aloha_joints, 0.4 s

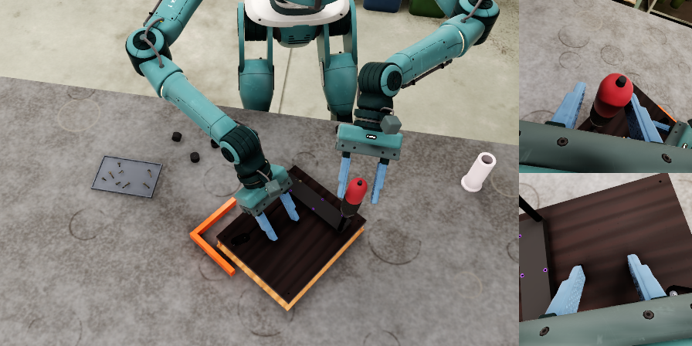R joints 78 35 -85 75 -99 49 0, 648 -136 826, 47 38 -80, 63 -77 0, 56. L joints 94 13 -85 70 -124 58 52, 686 -9 1000, 74 -24 -63, -26 -96 6, 50. Torso joints 294. Base. Camera 1154 -239 1830, -54 6 -84, 10 100 0
[1.640, 0.221, -1.479, 1.218, -2.165, 1.019, 0.900, 0.46, 1.365, 0.613, -1.486, 1.302, -1.730, 0.849, 0.008, 0.51, 0.294, 0.000, 0.000, 0.000]

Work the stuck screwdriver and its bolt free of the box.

[1.636, 0.191, -1.478, 1.156, -2.152, 1.002, 0.868, 0.46, 1.350, 0.600, -1.501, 1.273, -1.731, 0.857, 0.001, 0.51, 0.293, 0.000, 0.000, 0.000]
